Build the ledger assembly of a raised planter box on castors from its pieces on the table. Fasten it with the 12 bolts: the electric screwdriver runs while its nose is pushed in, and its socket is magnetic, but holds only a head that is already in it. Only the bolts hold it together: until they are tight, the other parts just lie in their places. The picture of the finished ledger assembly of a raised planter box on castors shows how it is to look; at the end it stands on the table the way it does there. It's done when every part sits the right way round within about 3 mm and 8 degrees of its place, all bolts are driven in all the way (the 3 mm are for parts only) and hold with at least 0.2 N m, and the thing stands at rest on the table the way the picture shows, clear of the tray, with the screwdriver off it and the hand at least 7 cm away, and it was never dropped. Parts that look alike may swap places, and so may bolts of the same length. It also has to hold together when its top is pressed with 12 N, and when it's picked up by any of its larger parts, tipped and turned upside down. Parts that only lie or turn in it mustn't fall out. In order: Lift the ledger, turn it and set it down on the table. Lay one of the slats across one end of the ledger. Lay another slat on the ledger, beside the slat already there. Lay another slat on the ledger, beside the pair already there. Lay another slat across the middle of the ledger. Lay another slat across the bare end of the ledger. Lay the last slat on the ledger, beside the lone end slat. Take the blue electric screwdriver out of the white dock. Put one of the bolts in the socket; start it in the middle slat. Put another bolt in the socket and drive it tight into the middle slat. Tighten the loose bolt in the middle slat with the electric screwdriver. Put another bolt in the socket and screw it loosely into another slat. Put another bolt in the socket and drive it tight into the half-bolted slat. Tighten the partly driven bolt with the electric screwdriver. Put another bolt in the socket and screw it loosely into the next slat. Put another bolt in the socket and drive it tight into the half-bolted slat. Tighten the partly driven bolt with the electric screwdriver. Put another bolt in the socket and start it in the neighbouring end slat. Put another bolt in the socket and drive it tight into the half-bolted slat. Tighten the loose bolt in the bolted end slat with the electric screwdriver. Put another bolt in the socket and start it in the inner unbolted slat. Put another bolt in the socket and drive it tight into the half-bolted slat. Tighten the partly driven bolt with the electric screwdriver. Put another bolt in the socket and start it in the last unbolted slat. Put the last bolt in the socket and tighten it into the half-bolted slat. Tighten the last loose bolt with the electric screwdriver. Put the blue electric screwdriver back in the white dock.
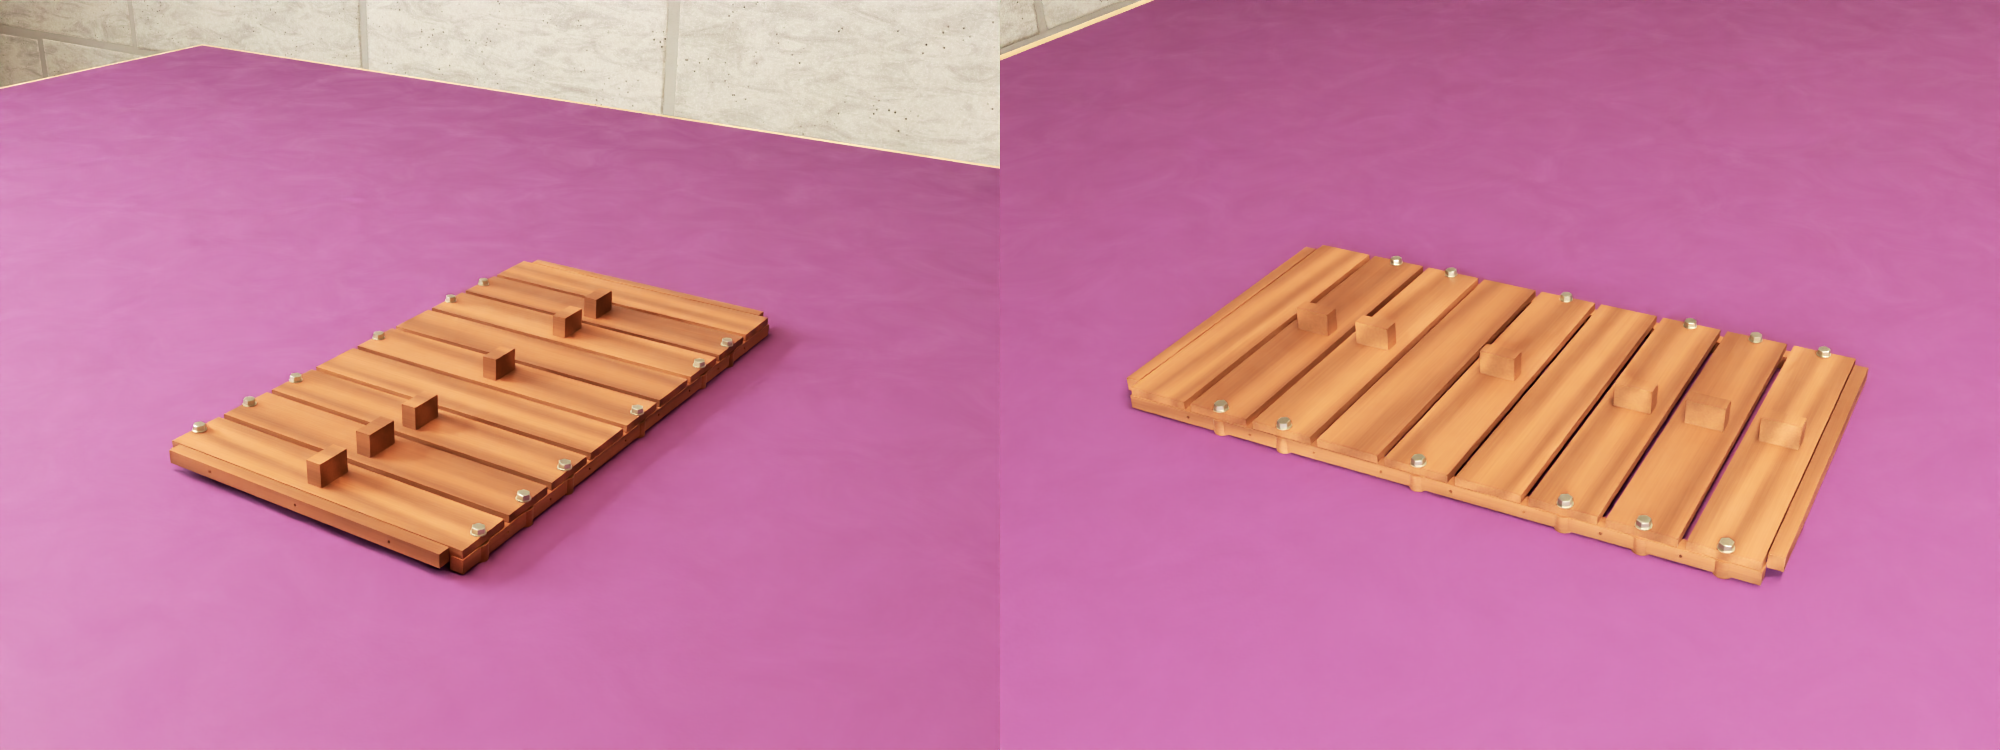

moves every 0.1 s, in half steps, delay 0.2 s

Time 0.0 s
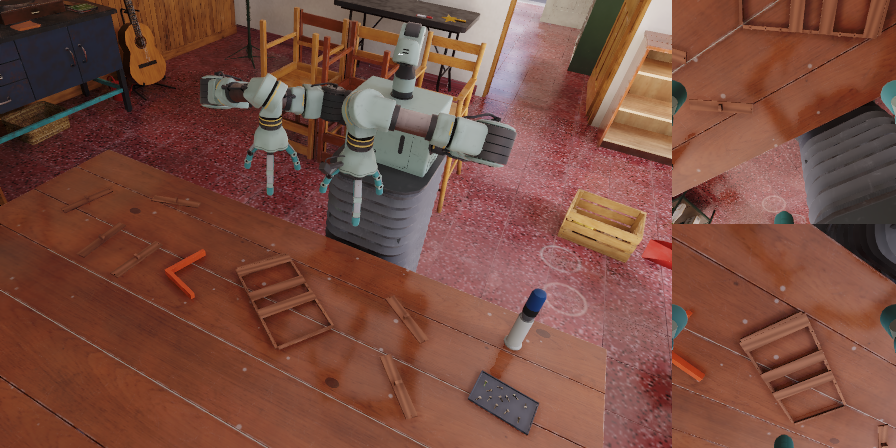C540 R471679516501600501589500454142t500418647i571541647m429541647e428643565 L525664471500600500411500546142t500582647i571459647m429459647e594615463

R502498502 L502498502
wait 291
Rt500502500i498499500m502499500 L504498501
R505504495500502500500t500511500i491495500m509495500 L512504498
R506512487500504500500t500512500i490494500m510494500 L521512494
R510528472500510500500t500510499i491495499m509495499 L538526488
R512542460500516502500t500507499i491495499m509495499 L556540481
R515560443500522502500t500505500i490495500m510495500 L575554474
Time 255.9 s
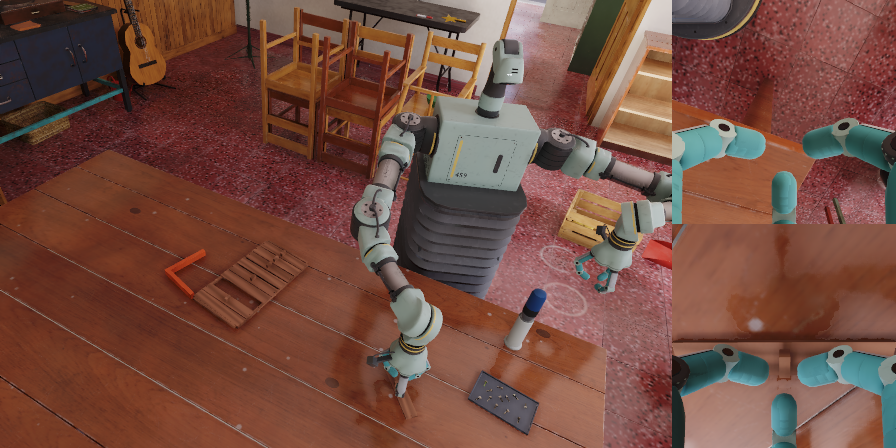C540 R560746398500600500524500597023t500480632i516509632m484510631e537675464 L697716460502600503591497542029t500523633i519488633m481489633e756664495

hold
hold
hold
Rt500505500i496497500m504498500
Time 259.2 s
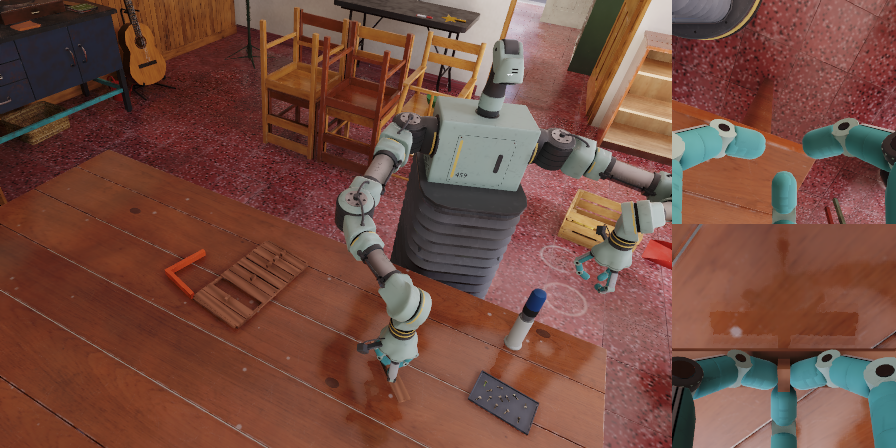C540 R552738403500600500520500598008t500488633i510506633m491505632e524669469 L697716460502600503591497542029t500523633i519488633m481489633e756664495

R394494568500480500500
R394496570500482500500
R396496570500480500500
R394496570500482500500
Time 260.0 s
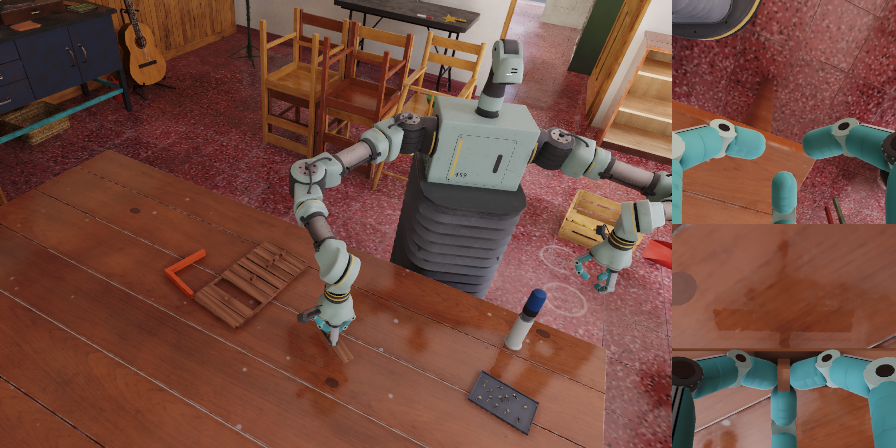C540 R515737426500600500497500600008t500488633i510506633m491505632e495666493 L697716460502600503591497542029t500523633i519488633m481489633e756664495

R394496568500482502500
R394496568500480502500
R394496568500482500500
R396496568500480500500
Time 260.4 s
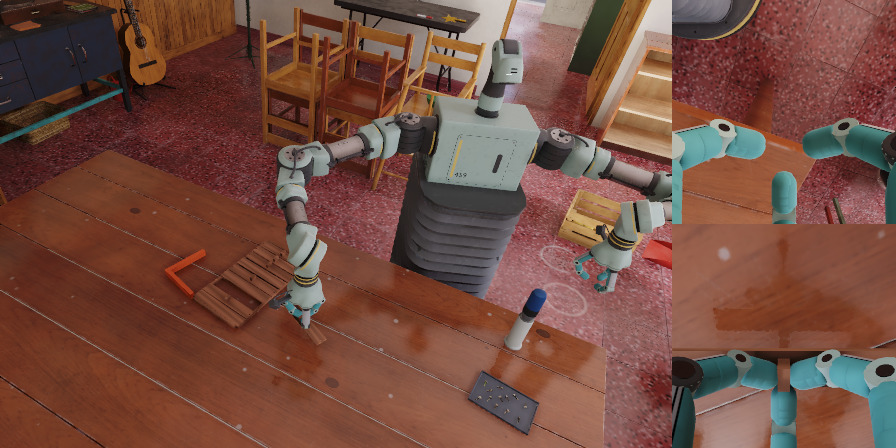C540 R497737437500600500486500599007t500488633i510506633m491505632e487664506 L697716460502600503591497542029t500523633i519488633m481489633e756664495

R396494568500482500500
R398496568500482500500
R398496569500482502500
R400498567500482502500
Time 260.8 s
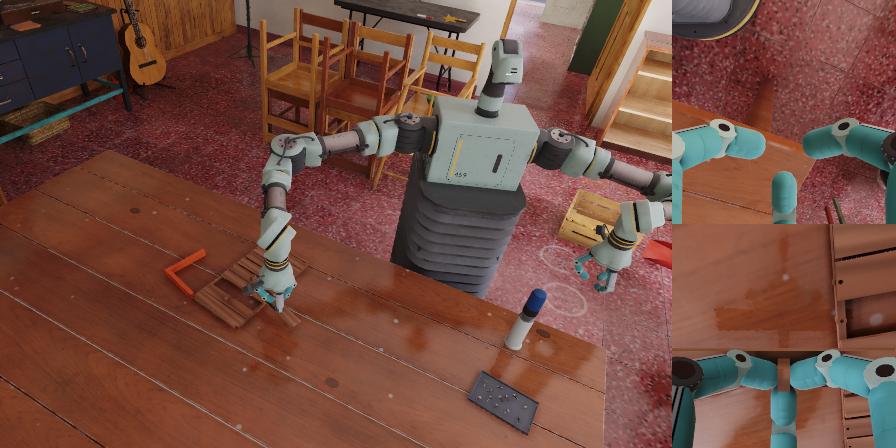C540 R478737448500600500475500597007t500488633i510506633m491505632e482663518 L697716460502600503591497542029t500523633i519488633m481489633e756664495

R403502563500482502500
R417508552500484500500
R436516541500488500500
R460520527500492500500
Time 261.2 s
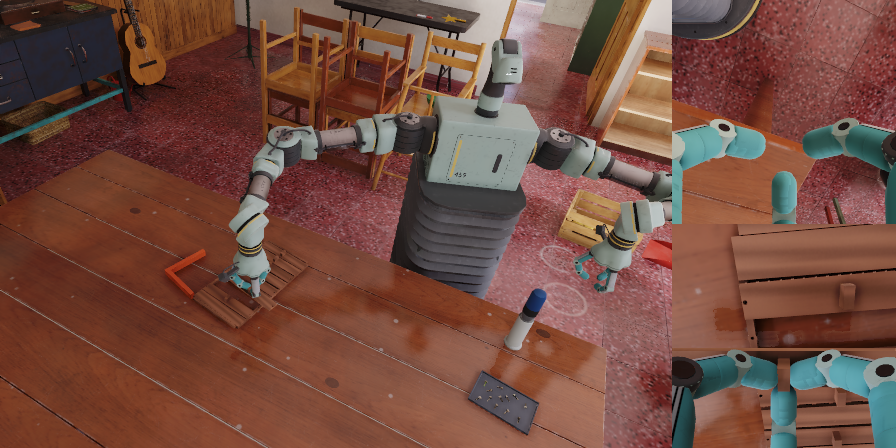C540 R461737460500600500465500594007t500488633i510506633m491505632e479662527 L697716460502600503591497542029t500523633i519488633m481489633e756664495

R478520516
R493514507
R499508504
hold
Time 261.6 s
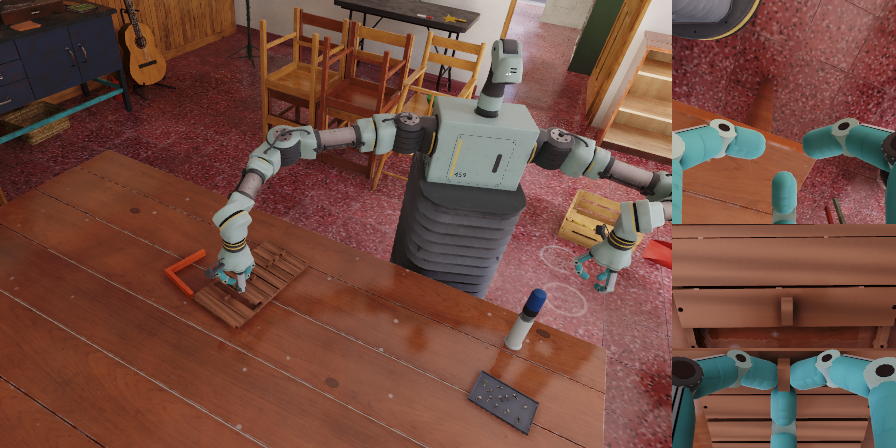C540 R451741465500600500459500591007t500488633i510506633m491505632e479663528 L697716460502600503591497542029t500523633i519488633m481489633e756664495

hold
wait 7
Rm500500499
hold
hold
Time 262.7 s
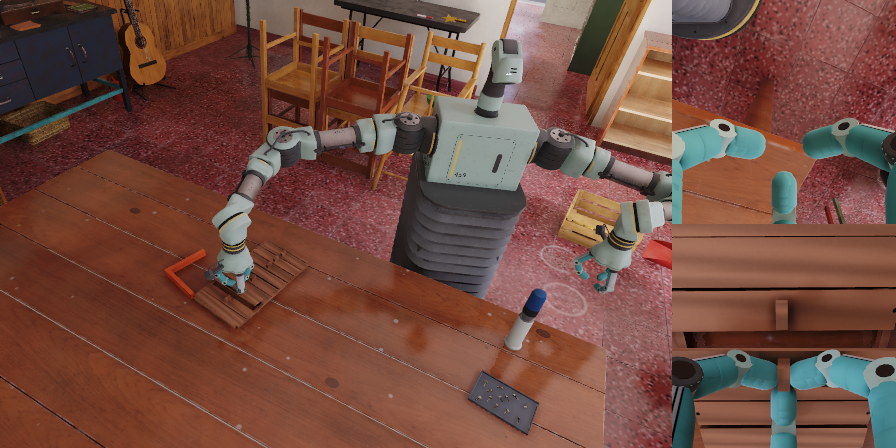C540 R451742465500600500459500591007t500488633i510506633m491505632e479664528 L697716460502600503591497542029t500523633i519488633m481489633e756664495

R502496502
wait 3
Rm500500501
hold
Rm502499499
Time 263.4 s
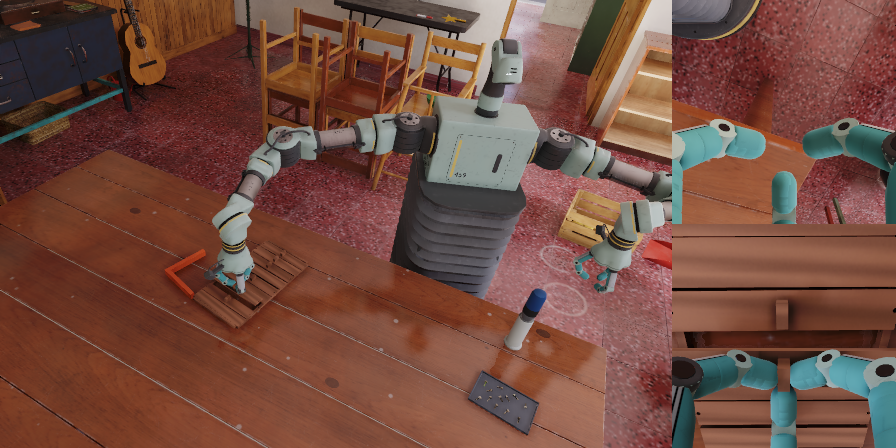C540 R451742465500600500459500591008t500488633i510506633m490505632e479664528 L697716460502600503591497542029t500523633i519488633m481489633e756664495

hold
Rm501500499
hold
hold
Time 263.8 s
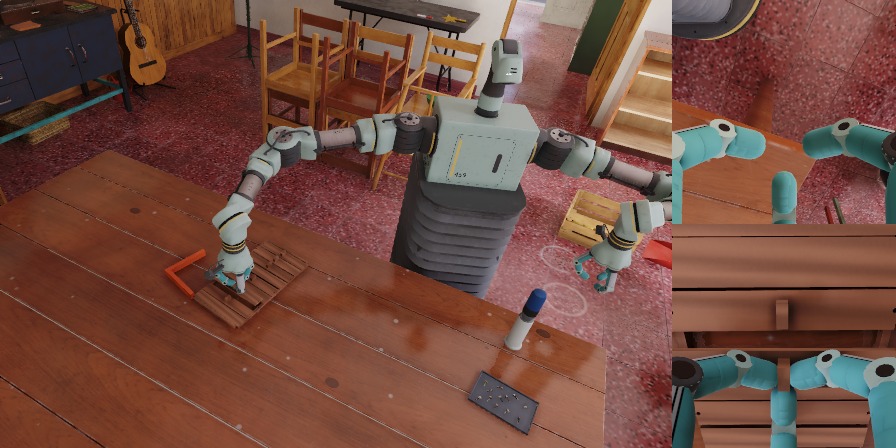C540 R451742465500600500459500591007t500488633i510506633m491505632e479664528 L697716460502600503591497542029t500523633i519488633m481489633e756664495

hold
hold
hold
Rm500499500
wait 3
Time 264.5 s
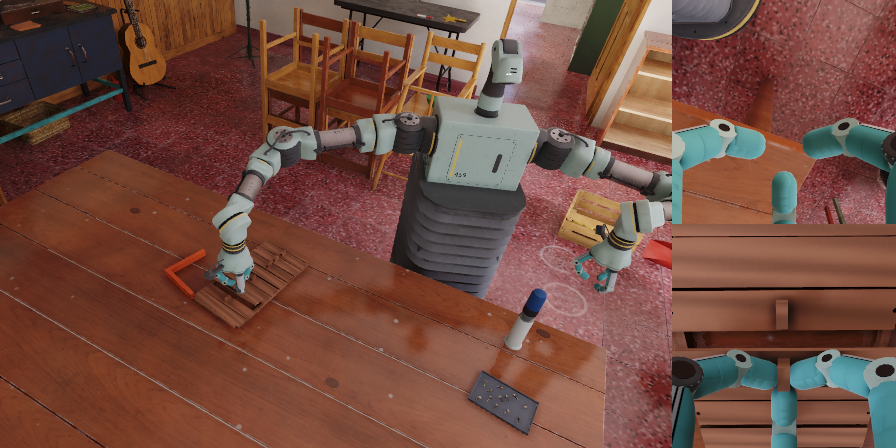C540 R451742465500600500459500591007t500488633i510506633m491505632e479664528 L697716460502600503591497542029t500523633i519488633m481489633e756664495

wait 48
R502498502
R502504502
R500514502
R500522502502498500500
R500526502
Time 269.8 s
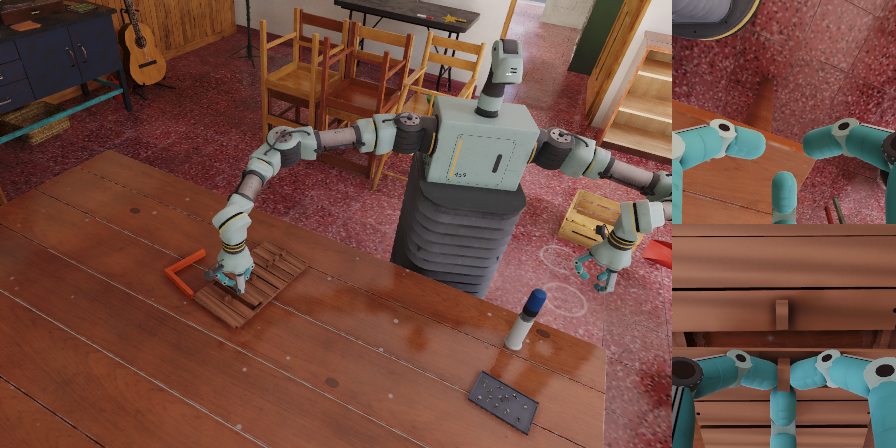C540 R451742465500600500459500591008t500488633i510506633m490505632e479664528 L697716460502600503591497542029t500523633i519488633m481489633e756664495

R502520502
R502514502
hold
Rt500502499i498498498
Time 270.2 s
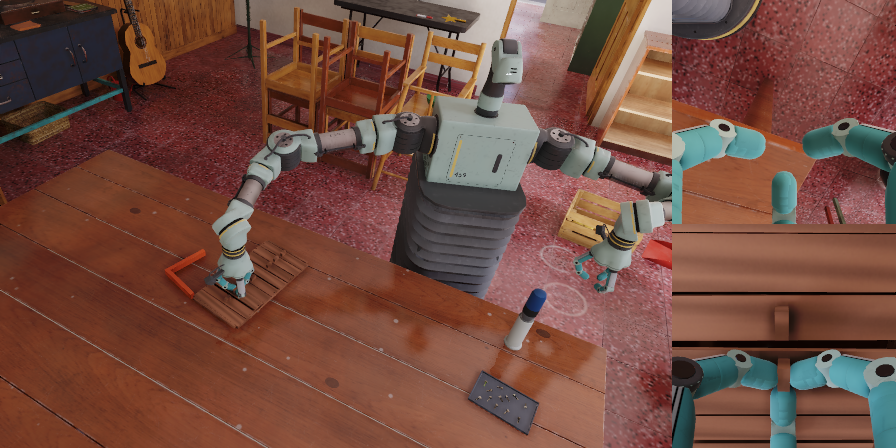C540 R451747465500600501458499591008t500488633i510506633m490505632e479666526 L697716460502600503591497542029t500523633i519488633m481489633e756664495

Rt500501500i500499500m499500500
Rt500499500i501501500m499501500
Rt500497500i503502500m497502500
Rt500495500i504503500m496503500
Rt500495500i504503500m495503500
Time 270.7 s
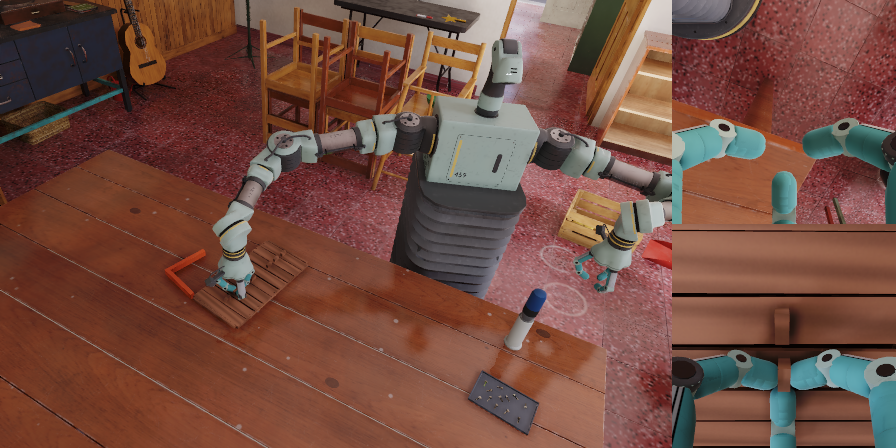C540 R451748465500600501458499591008t500488632i511506632m490505632e479666526 L697716460502600503591497542029t500523633i519488633m481489633e756664495

hold
hold
Ri501500500
hold
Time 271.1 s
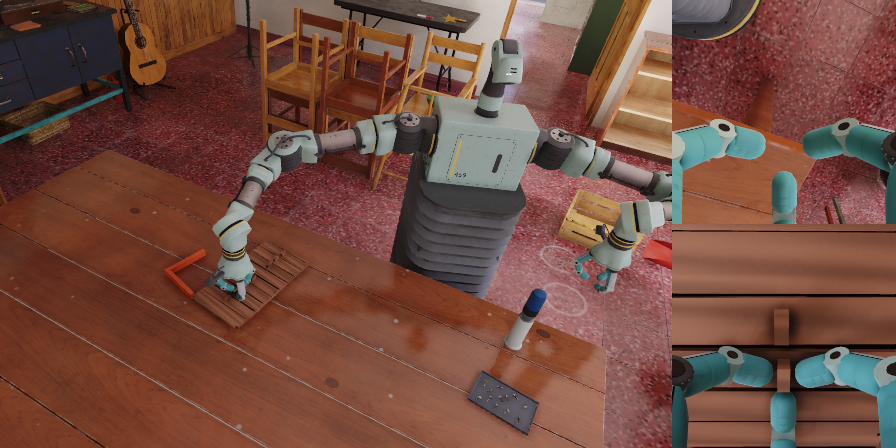C540 R451748465500600501458499591019t500482632i515509632m485508632e479666526 L697716460502600503591497542029t500523633i519488633m481489633e756664495

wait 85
R502494502
R502488502
R502476500
R504462499
R509444494
R518428489
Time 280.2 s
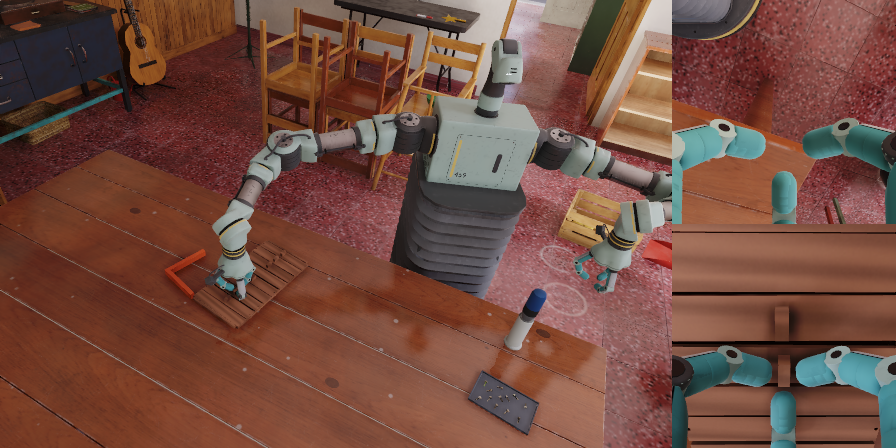C540 R451746465500600501459499591020t500482632i515509632m485509632e479665527 L697716460502600503591497542029t500523633i519488633m481489633e756664495

R531414477
R540404469
R546400462
R552396457
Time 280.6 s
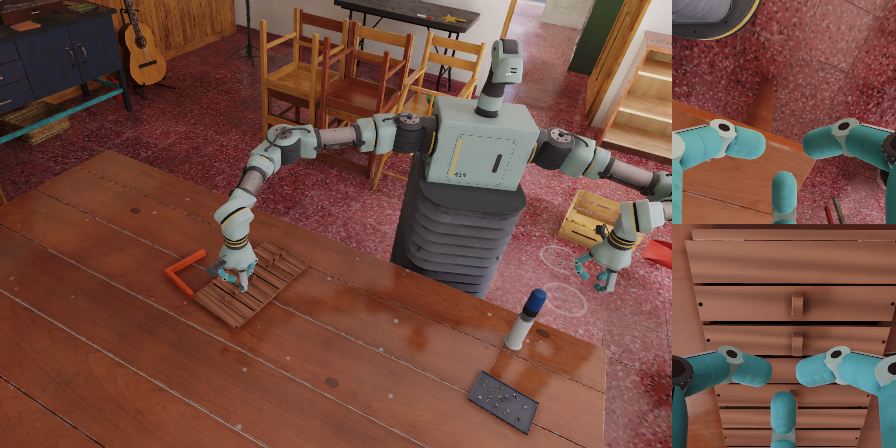C540 R454734463500600500458500591020t500482632i515509632m485509632e479662528 L697716460502600503591497542029t500523633i519488633m481489633e756664495

R554396457
R556396456
R556396456500502500500
R557396454
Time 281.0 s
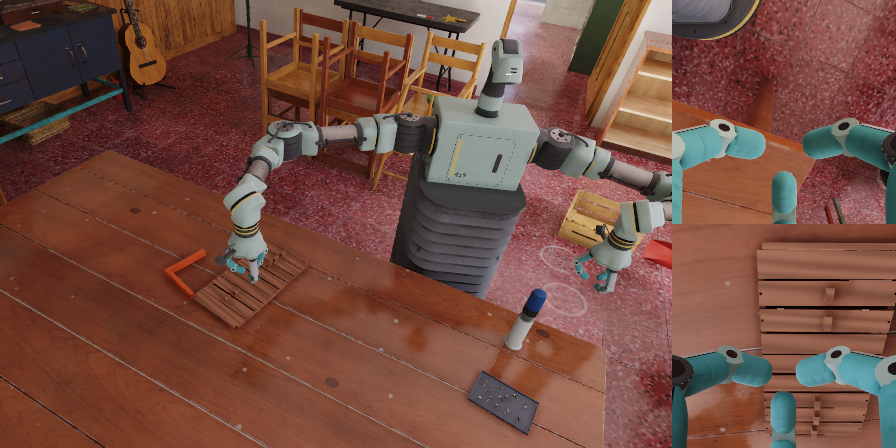C540 R463717455500600500458500591020t500482632i515509632m485509632e479657525 L697716460502600503591497542029t500523633i519488633m481489633e756664495

R557394454
R555394454
R555394454
R556396456
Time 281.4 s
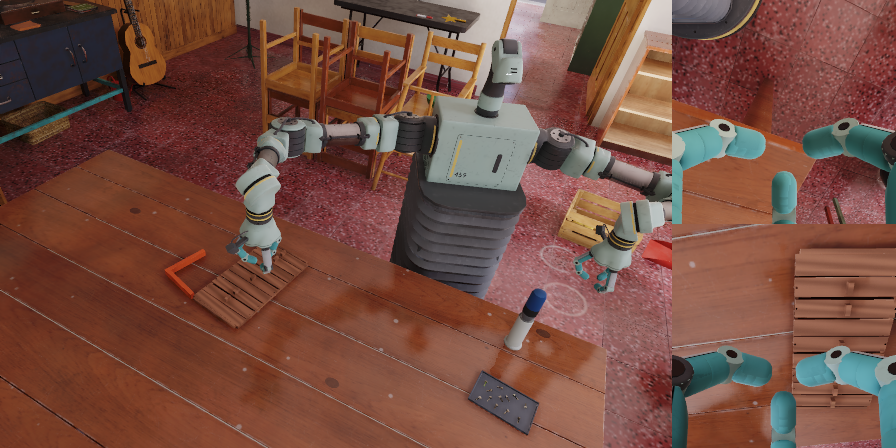C540 R472699447500600500459500591020t500482632i515509632m485509632e482650518 L697716460502600503591497542029t500523633i519488633m481489633e756664495

R558400456
R562408455
R572424456
R584442454
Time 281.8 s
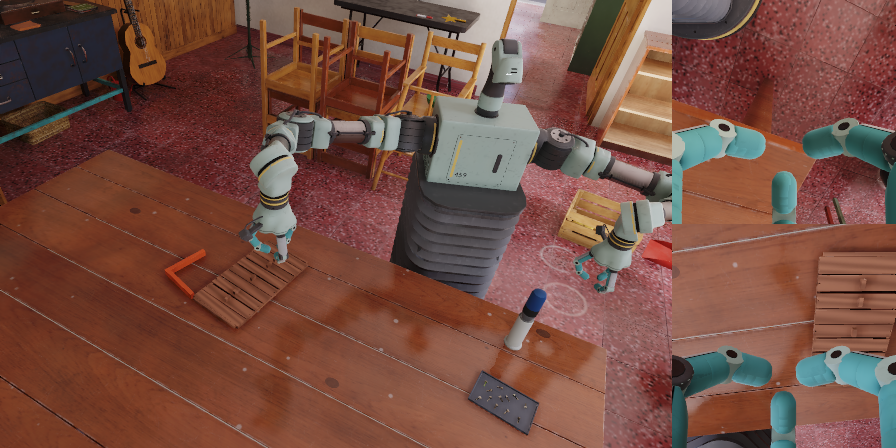C540 R482682439500600500459500591020t500482632i515509632m485509632e487641509 L697716460502600503591497542029t500523633i519488633m481489633e756664495

R596464454500502500500
R604482453
R610494452
R612498451
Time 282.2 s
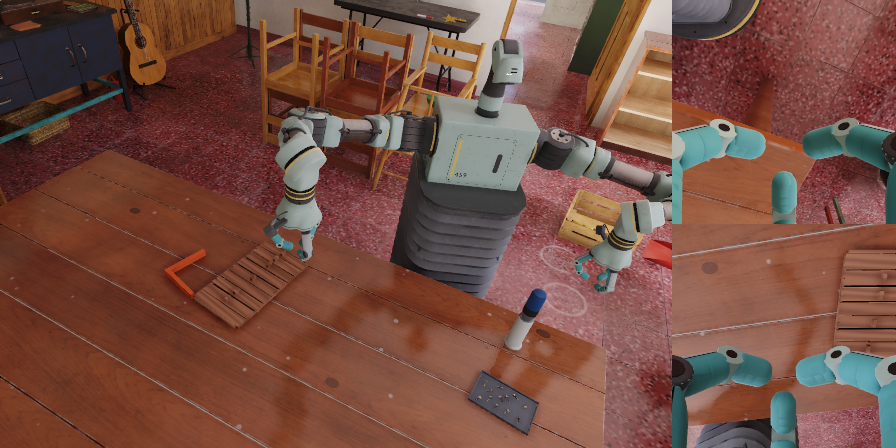C540 R496672431500600501459499591020t500482632i515509632m485509632e494633500 L697716460502600503591497542029t500523633i519488633m481489633e756664495

R614498451
R616496455500500498500
R617496458
R616498465
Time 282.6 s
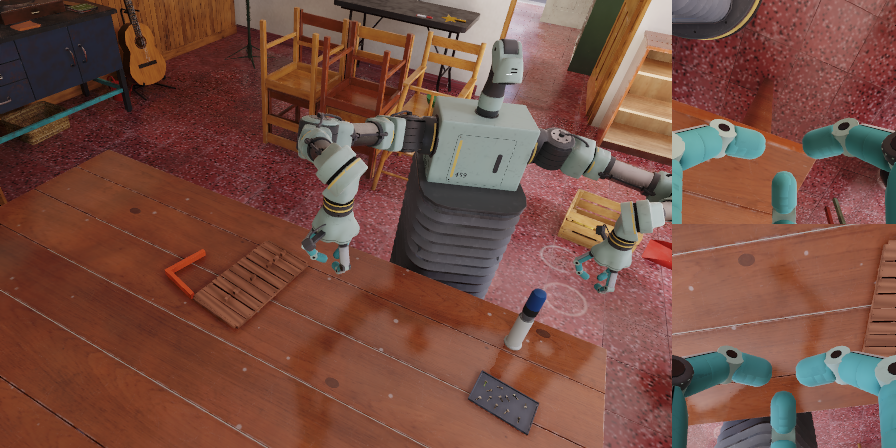C540 R515672422500600501460499592020t500482632i515509632m485509632e502632490 L697716460502600503591497542029t500523633i519488633m481489633e756664495

R617498471
R618500477498502500500
R619498483
R621498484
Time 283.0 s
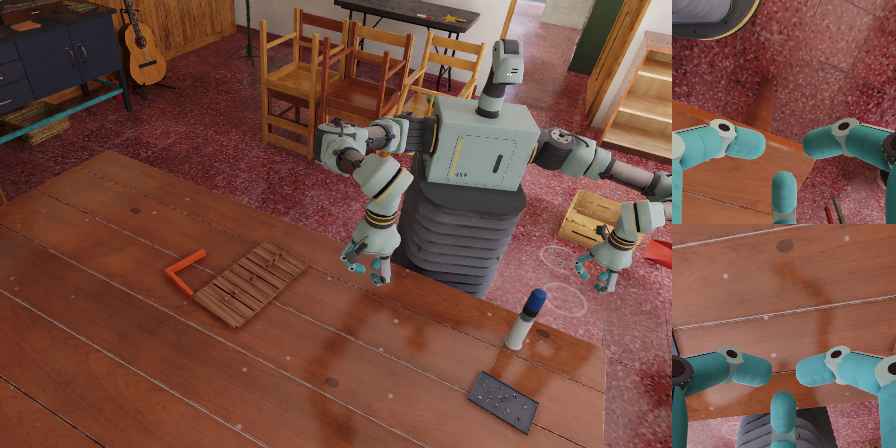C540 R535672415500600501460499592020t500482632i515509632m485509632e512632481 L697716460502600503591497542029t500523633i519488633m481489633e756664495

R622498488
R622498488500502498500
R623498494e578510457
R623498498
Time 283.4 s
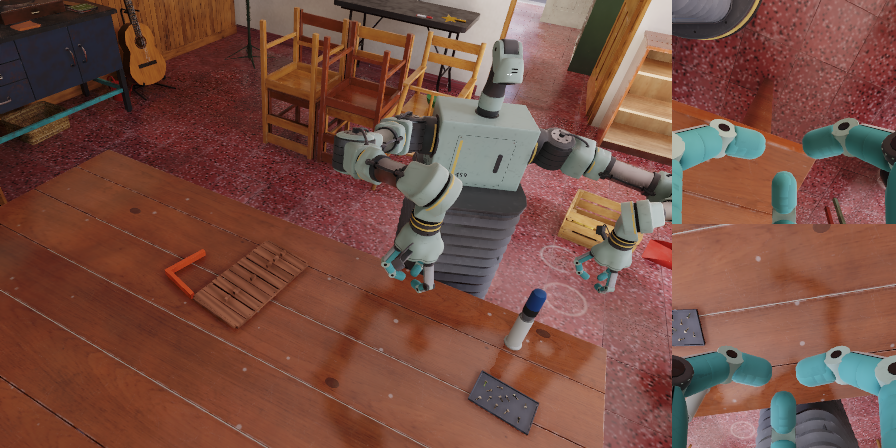C540 R556672412500600501461499592020t500482632i515509632m485509632e522632473 L697716460502600503591497542029t500523633i519488633m481489633e756664495

R623498506
R622496512
R621496519
R623498520
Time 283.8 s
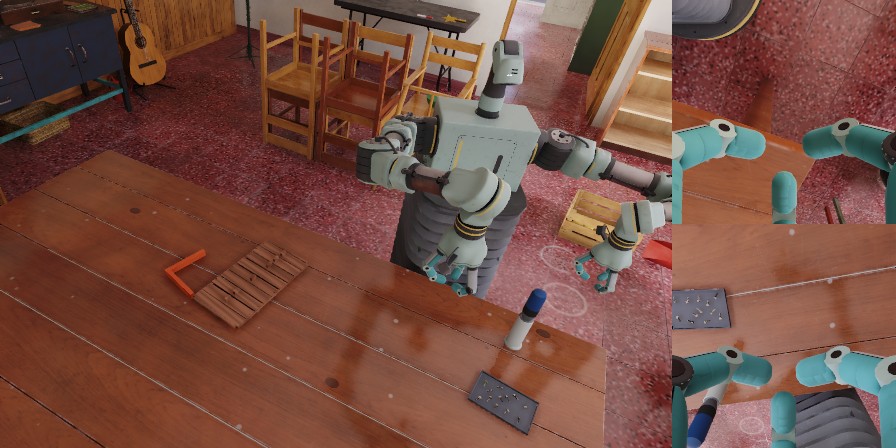C540 R578672412500600501461499592020t500482632i515509632m485509632e535633467 L697716460502600503591497542029t500523633i519488633m481489633e756664495

R621502523
R618508525500502500500e584516478
R613516532
R608526539
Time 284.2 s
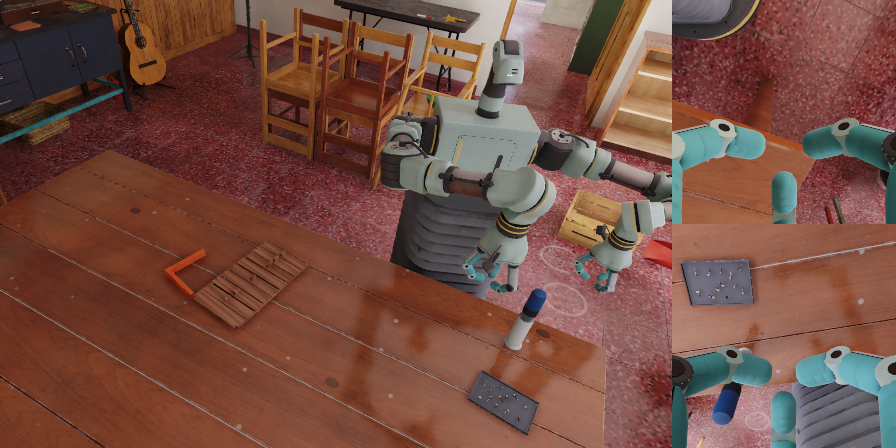C540 R599673415500600501461499592020t500482632i515509632m485509632e549632462 L697716460502600503591497542029t500523633i519488633m481489633e756664495

R602536544
R601542548500500498500
R600544551
R600548552
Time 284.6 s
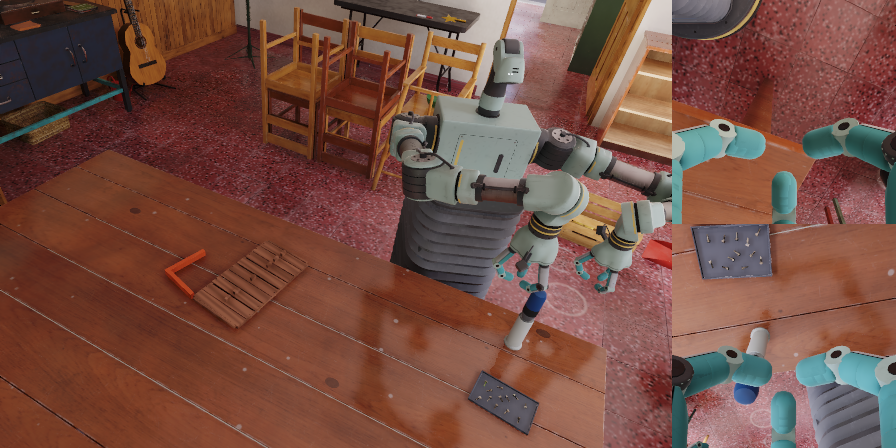C540 R618678421499600501462499593020t500482632i515509632m485509632e561636459 L697716460502600503591497542029t500523633i519488633m481489633e756664495

R591546548
R582542543500502500500
R562530532e555534501
R544520523
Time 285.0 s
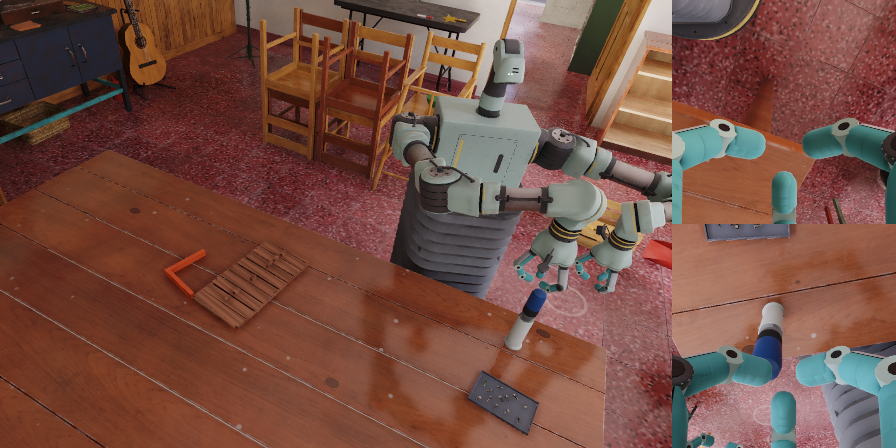C540 R635686429500600501462499593020t500482632i515509632m485509632e572643458 L697716460502600503591497542029t500523633i519488633m481489633e756664495

R523510515
hold
hold
hold
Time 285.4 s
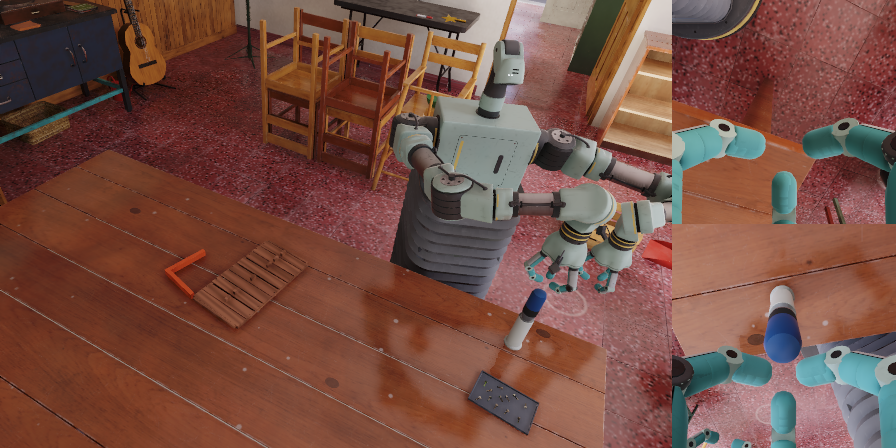C540 R643690433500600501463499593020t500482632i515509632m485509632e580647458 L697716460502600503591497542029t500523633i519488633m481489633e756664494

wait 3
Rt500498502i502501502m498501502
Rt500486510i512507510m488507510
Rt500466516i532518517m468519517
R498496502t500450513i544525513m456526513
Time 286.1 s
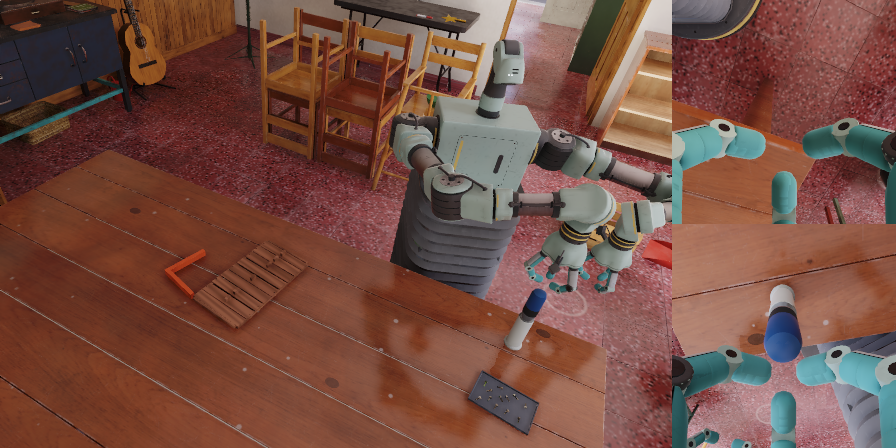C540 R643690433500600501463499593023t500481634i517510634m483509633e580648458 L697716460502600503591497542029t500523633i519488633m481489633e756664495

Rt500455504i541523504m459524504
Rt500471498i526515497
Rt500486497m488507497
hold
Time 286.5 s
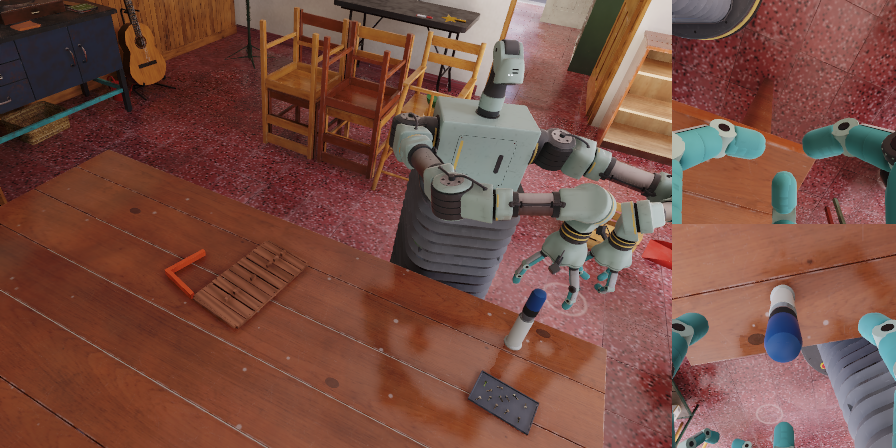C540 R643690433500600501463499593130t500427649i563536649m437537649e580648458 L697716460502600503591497542029t500523633i519488633m481489633e756664495

Rt500498499
hold
hold
hold
hold
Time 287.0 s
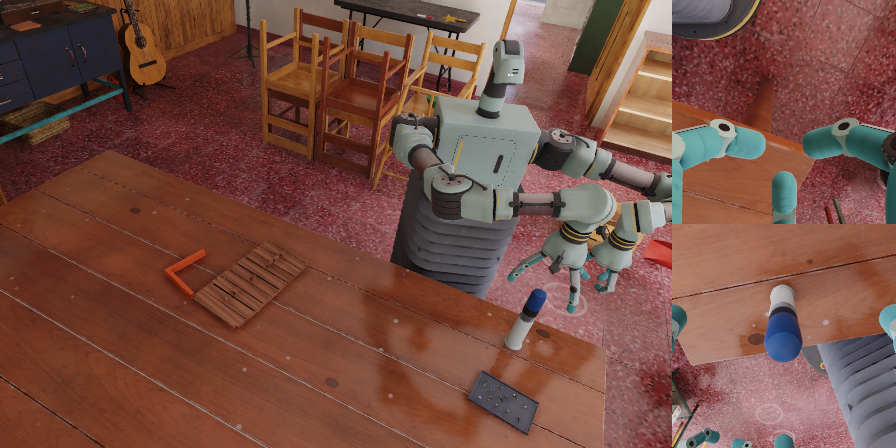C540 R643690433500600501463499593142t500418647i570540647m430541647e580648458 L697716460502600503591497542029t500523633i519488633m481489633e756664495

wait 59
R498498502t500506500i495497500m505497500
Rt500513500i490494500m510494500
Rt500512500i490495500m509495500
Rt500509499i491495499m509495499
Rt500506500i491495500m509495500
Rt500505500i491494500m509495500
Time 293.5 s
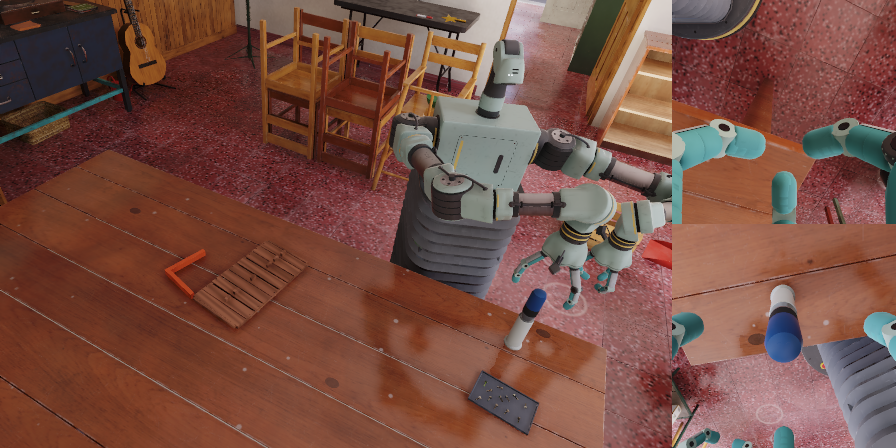C540 R643690433500600501463499593123t500431647i560535647m440535647e580648458 L697716460502600503591497542029t500523633i519488633m481489633e756664495

Rt500505500i490494500m510494500
Rt500507500i490494500m509495500
Rt500508500i490495500m510494500
Rt500508500i490494500m510494500
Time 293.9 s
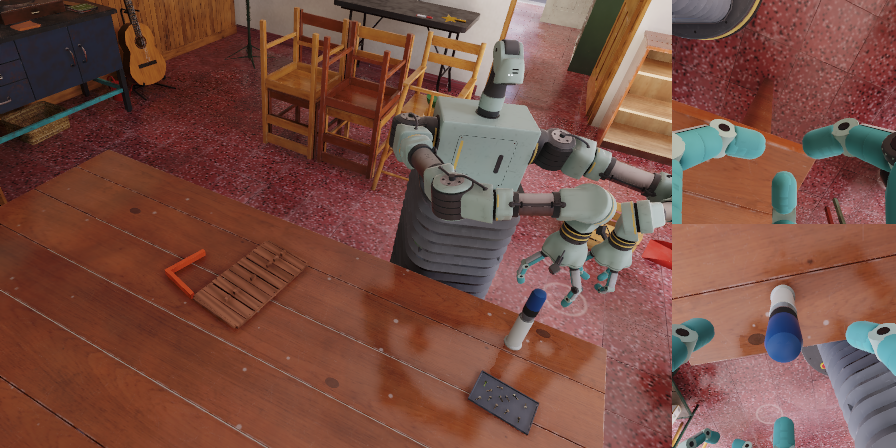C540 R643690433500600501463499593100t500438647i548528647m451528647e580648458 L697716460502600503591497542029t500523633i519488633m481489633e756664495

Rt500508500i490494500m510494500
Rt500508500i491495500m510495500
Rt500508500i495497500m505497500
Rt500512500i497498500m504498500
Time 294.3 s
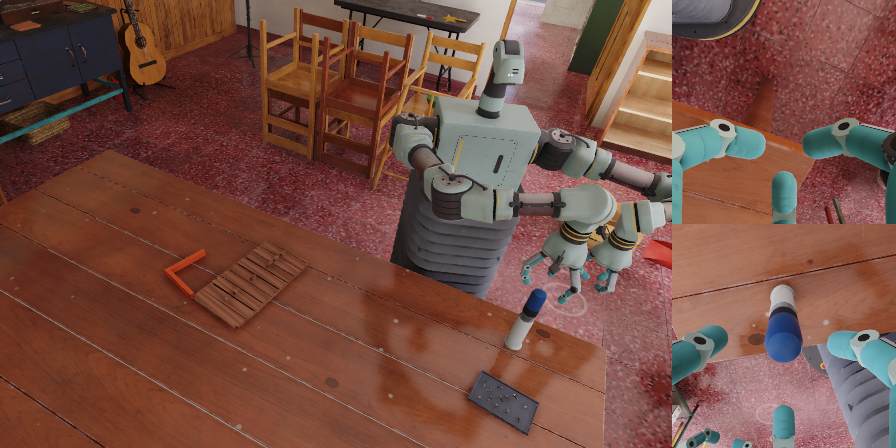C540 R643690433500600501463499593075t500448647i537521647m463521647e580648458 L697716460502600503591497542029t500523633i519488633m481489633e756664495

Rt500501500i498499499m502498499
Rt500507499i489494497m512493497
Rt500515496i479488492m521488492
Rt500521495i476486490m524486490
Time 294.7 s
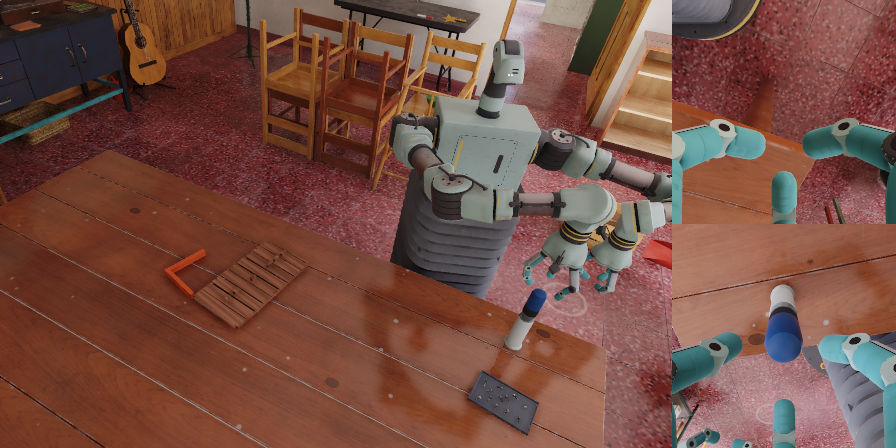C540 R643690433500600501463499593062t500457647i532518646m468518646e580648458 L697716460502600503591497542029t500523633i519488633m481489633e756664495

R496498503t500500501i509505503m491506503
R496500503
R496502501
R498504500m492504501
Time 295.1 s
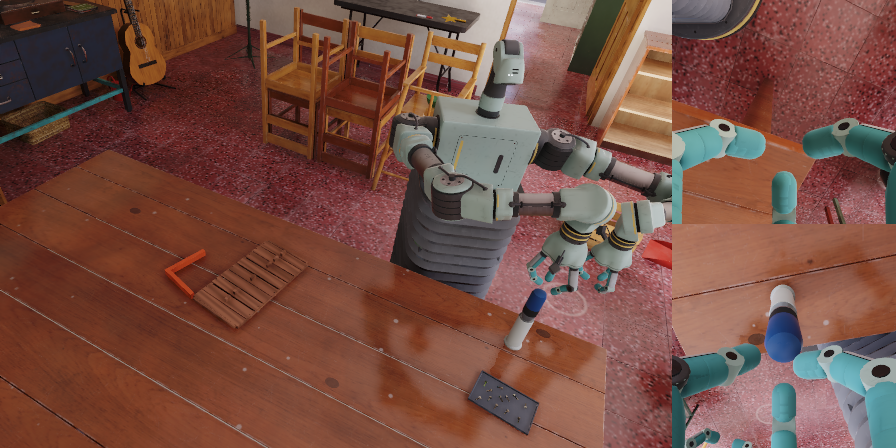C540 R643690433500600501463499593035t500469645i520511643m480512644e580648458 L697716460502600503591497542029t500523633i519488633m481489633e756664495

R498506500
R498506502t500499500
R496508503498500498500
R496510503
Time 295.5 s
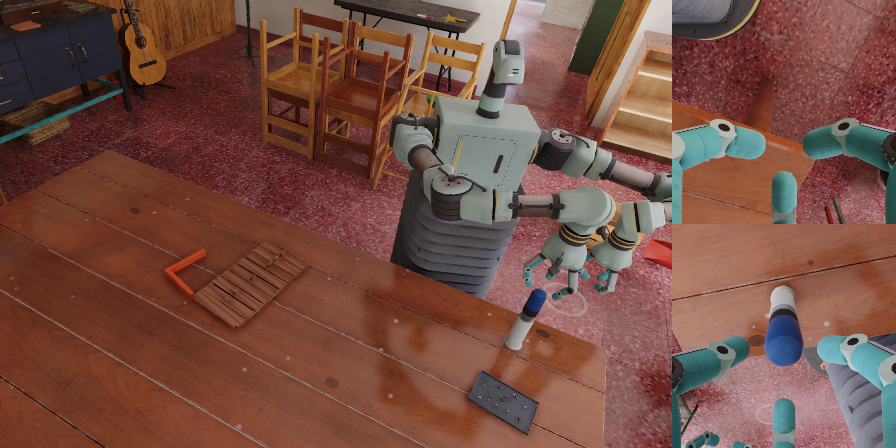C540 R643691432500600501463499593057t500464646i531518647m468518646e580648458 L697716460502600503591497542029t500523633i519488633m481489633e756664495

R496518501
R498530502
R498546502
R498564502
